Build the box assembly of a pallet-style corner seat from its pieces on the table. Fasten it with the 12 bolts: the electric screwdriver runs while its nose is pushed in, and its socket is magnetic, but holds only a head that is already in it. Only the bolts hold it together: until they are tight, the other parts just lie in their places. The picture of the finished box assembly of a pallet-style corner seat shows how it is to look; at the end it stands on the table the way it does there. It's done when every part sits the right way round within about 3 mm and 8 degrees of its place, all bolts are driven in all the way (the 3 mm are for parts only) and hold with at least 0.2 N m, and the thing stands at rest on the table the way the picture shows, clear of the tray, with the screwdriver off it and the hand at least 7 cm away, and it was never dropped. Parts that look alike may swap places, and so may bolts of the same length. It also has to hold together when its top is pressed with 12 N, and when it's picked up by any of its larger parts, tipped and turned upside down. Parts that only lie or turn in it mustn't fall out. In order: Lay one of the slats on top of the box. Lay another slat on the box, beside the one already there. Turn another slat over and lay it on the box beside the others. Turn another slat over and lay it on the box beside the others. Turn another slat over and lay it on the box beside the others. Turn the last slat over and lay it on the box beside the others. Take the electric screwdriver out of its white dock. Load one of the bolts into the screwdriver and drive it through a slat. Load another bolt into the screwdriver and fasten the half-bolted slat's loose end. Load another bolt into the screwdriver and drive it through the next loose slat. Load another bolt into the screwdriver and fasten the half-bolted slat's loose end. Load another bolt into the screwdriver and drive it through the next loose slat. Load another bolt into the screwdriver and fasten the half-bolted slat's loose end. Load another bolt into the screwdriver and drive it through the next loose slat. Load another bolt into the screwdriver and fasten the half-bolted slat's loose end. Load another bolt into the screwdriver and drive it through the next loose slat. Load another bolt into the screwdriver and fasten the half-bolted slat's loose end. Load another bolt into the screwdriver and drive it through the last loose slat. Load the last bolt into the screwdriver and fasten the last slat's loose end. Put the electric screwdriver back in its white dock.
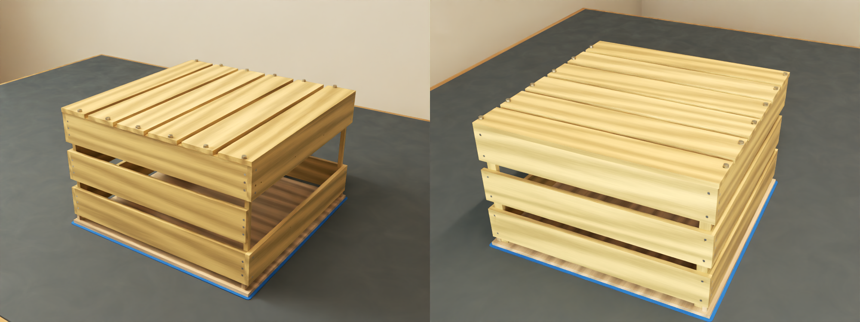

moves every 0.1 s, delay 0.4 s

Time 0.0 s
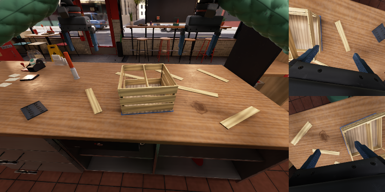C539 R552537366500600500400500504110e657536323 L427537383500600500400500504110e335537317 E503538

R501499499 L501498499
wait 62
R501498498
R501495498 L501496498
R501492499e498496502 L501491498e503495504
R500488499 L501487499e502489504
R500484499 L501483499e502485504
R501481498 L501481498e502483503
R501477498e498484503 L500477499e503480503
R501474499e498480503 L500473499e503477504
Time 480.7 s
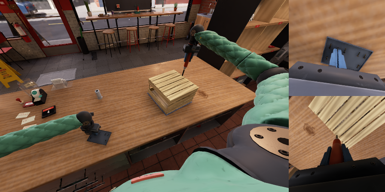C547 R588610454499600501400499498031e653577346 L409692331500600499599500490002e321600249 E479546

R500502499
hold
hold
hold
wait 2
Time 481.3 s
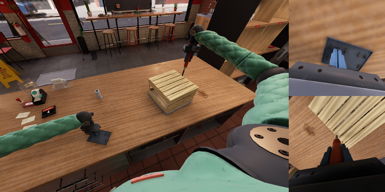C547 R589611455499600500400499499031e653577346 L409692331500600499599500490002e321600249 E479546

R500501498
R499499498
R499498498
R499498498
R500498498
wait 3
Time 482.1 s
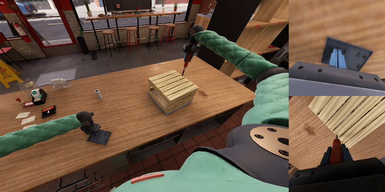C547 R588610455499600500400499499031e653577346 L409692331500600499599500490002e321600249 E479546

hold
hold
hold
hold
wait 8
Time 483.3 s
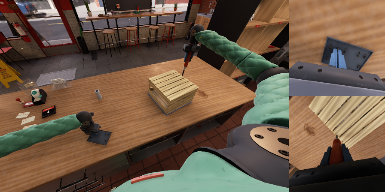C547 R588610454499600500400499499031e653576346 L409692331500600499599500490002e321600249 E479546

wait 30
L500498499
R499497498 L502494501
R500494498 L506488504500497500500
R500491498 L511482509500491499500e505498515
R500488498 L516479513500483498500
R499487498 L520479516499473497500
R498489498 L523480519498465496500
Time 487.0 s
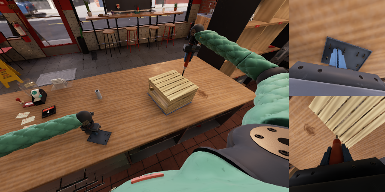C547 R588610454499600500400499499031e653576346 L410691331500600499599500490002e321599249 E479546

R496490496 L525482520497459495500
R494491493 L526483521497456494500
R491491489500500502500 L525485521496456494500e516515520
R488490485500501503500 L525485520494455495500
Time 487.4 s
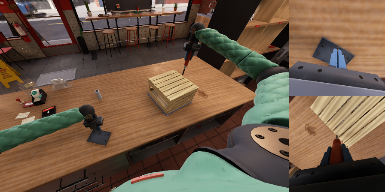C547 R588607454500600500400500499031e653576346 L416684337503600498599497515002e323600255 E479546

R485490481500501505500 L526485520493454495500
R481490478500500506500 L526486520493455495500
R477491474501500508500 L527486521492455495500
R474494471501501510500 L526487520490455495500e521516522
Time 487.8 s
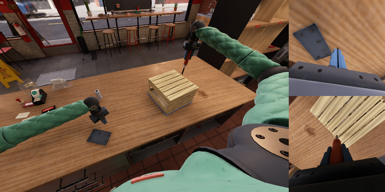C547 R586604451498600500400498499031e653575345 L428676347513599498564493576002e329606261 E479546

R472496469500501512500 L526487520489455495500
R472498469500501513500 L526485521489456495500
R471500469501501513500 L527486522488456495500
R472500470501501513500 L526487522487457495500
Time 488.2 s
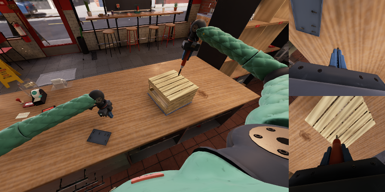C547 R577602442488599501401488500030e657574342 L440671356522598497503502600002e336613269 E479546

R471500470500501513500 L526487521486457495500
R471501471500501513500 L526487520485457495500e527512522
R471503472500501513500 L526488520484458496500
R471504471501501514500 L527487521483458496500
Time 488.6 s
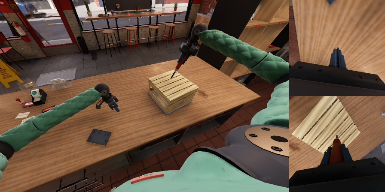C547 R565602429470595502405470501031e663572334 L452665366531595497442521579002e345620277 E479546

R471505472501501513500 L527486521482458495500
R472504474500501513500 L528486521481458495500
R473505476500501512500 L527486520480459496500
R475505479500501511500 L527486520479460496500
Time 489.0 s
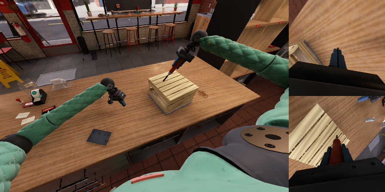C547 R552604417453588502412453502031e668570327 L463660376538592497410538523002e355625285 E479546

R477506481500501509500 L528486520478459496500e532508520
R480506485500500507500 L528487520478460496500
R484505488501500505500 L528487520478462496500
R488504491500500503500 L527487519478464496500
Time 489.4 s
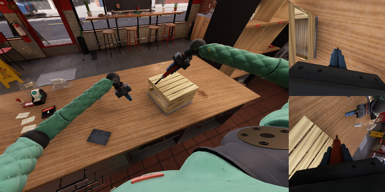C547 R540607407438578503422438503031e671567322 L475654386546589496419540456002e366630292 E479546

R491503493500500502500 L526487517480469496500
R492501496 L523489514484475497500
R494500497e496505506 L517491510490484499500
R496499497500500501500 L512493507495491499500
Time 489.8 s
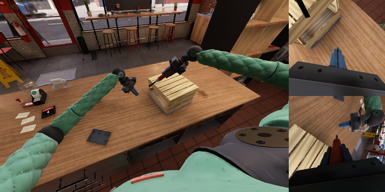C547 R533610401431572504428431504031e672568321 L487649395553584496461520410002e379634299 E479546

L509494504
L505497501
L501497499500500500500
hold
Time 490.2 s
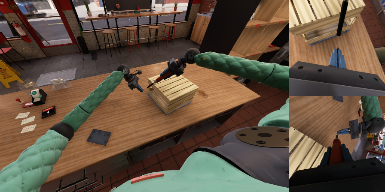C547 R530612400430571504429430504031e670570322 L495646401557582496492501400002e389636304 E479546

hold
hold
hold
hold
L500498499
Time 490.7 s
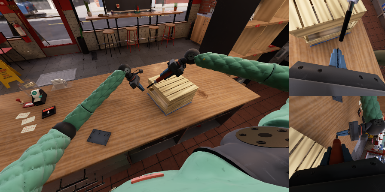C547 R530612400430571504429429504031e671569322 L498645402558581496494500400002e392635306 E479546

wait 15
L502496498
L505493497
L507491497
L506492497
L505493498
L504493498
L503494499
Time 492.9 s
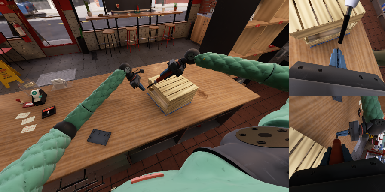C547 R530612400430571503429429504031e671569322 L499644402558581496494500400002e392635306 E479546

L502495499
L502495498
L503494498
L504494498
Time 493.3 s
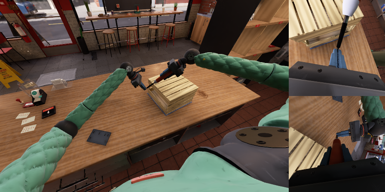C547 R530612400430571503429429504031e671569322 L501641401558581496494500400002e394634308 E479546

L505493498e505497506
L504494497
L503494497
L501494498
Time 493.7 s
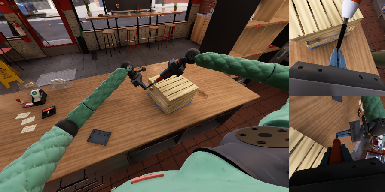C547 R530612400429571504429429504031e671569322 L502641401557582496494500400002e394633308 E479546

hold
L501495499
L502495500
L502496500
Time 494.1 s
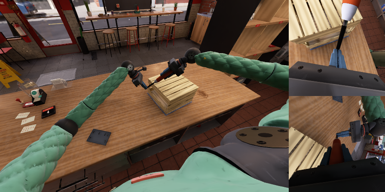C547 R530611400430571503429430504031e671569322 L503639401557582496494500400002e394632309 E479546

L502497499
L502497498
L502496497
L500497498
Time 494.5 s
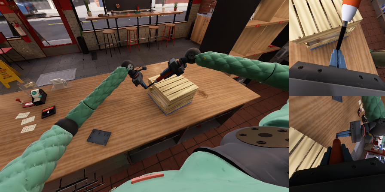C547 R530611400429571504429429504031e671569322 L503639402557582496494500400001e394632310 E479546

L498498498
L498499499
L498499499
hold
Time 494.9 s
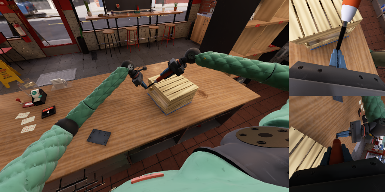C547 R530611400430571503429430504031e671569322 L503639401557582496494500400001e395632310 E479546

hold
hold
hold
hold
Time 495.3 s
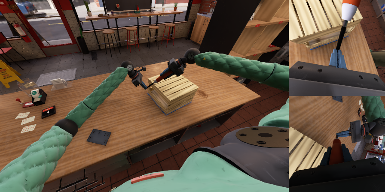C547 R530612400430571504429429504031e671569322 L503640401558582496494500400002e394633309 E479546

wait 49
L500499498500500500515
hold
hold
hold
L499498499
hold
R500497498 L498499499
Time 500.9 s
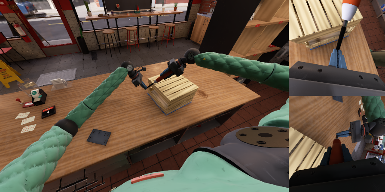C547 R530612400430571503429430504031e671569322 L503640401558582496494500400014e394633309 E479546

R501496498 L497500498
R502493499 L494503496
R503491500501500498500 L491505494501500500500
R502489502501498494500 L484509489502503501500
R500487504502496489500 L478512482505507502500
